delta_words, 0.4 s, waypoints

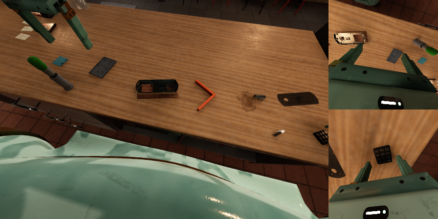R 716 451 90, 0 100 0, 27 0 -96, 71. L -267 196 299, 0 100 0, -97 0 22, 110. Base. Camera 504, 0 91 41, 100 0 0

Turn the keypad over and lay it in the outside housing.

R down 6 tipaway 0 L right 0
